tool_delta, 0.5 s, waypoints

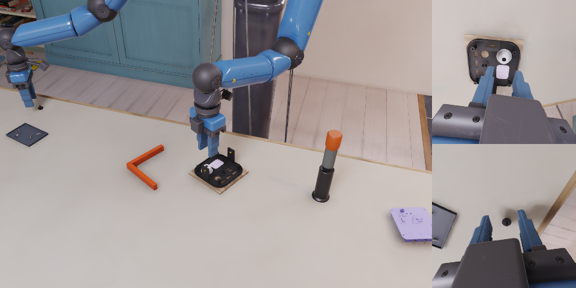R -655 766 1211, 2 100 -1, -19 1 98, 44. L -22 713 875, 0 100 0, -67 -1 74, 33. Base. Camera 807, 0 62 78, 100 0 0

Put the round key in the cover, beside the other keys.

R502501508499501500497 L500500500 B500500500
